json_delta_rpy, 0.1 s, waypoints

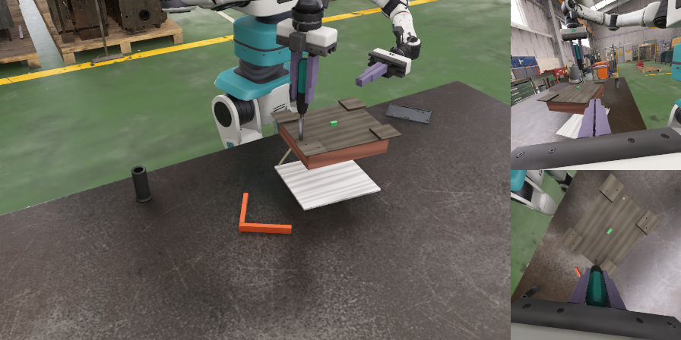R 473 -336 313, 0 1 -100, 99 17 0, 27. L 399 11 214, 0 -99 -14, -100 0 0, 2. Base. Camera 1111 -1067 802, -60 54 -59, 67 74 0

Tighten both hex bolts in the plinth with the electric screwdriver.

{"right": {"position": {"x": 0.1, "y": 0.4, "z": -0.2}, "rotation": {"roll": -0.7, "pitch": 0.0, "yaw": -0.5}, "grip": 0.00}, "left": {"position": {"x": 0.2, "y": 0.6, "z": 0.1}, "rotation": {"roll": 0.4, "pitch": 0.3, "yaw": -0.1}, "grip": 0.00}}
